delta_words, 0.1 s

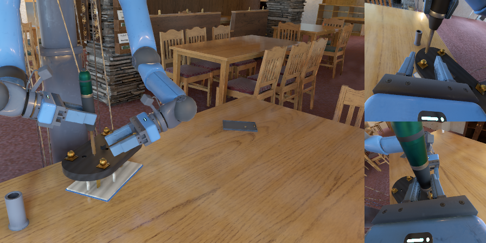R -229 317 785, 82 36 44, 46 4 -89, 30. L -176 409 809, -86 37 -36, -41 -6 91, 50. Base. Camera 573, 1 38 92, 100 -3 0

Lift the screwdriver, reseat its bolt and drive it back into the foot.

R right 1 up 6 away 6 tipnear 2 tipleft 1 close 30 L right 0 tipaway 0 B500500500
